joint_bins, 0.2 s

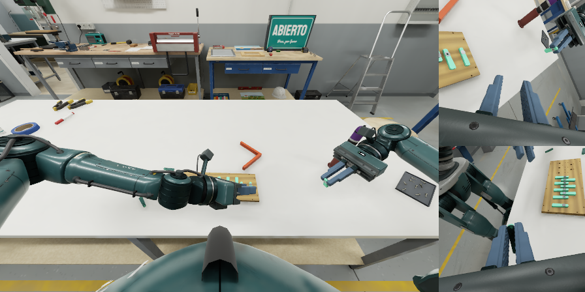R joints 39 66 -40 82 131 -103 85, 379 -320 173, -34 80 -49, 93 36 -5, 10. L joints 79 34 -106 129 15 -32 -75, 353 -78 163, 32 -82 -47, -60 -56 58, 27. Torso joints 369. Base. Head 0 42. Camera 113 0 544, 74 0 -67, 0 -100 0

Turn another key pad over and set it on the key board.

127 125 119 144 161 143 170 0 90 130 150 133 73 129 131 63 126 128 128 128 128 128
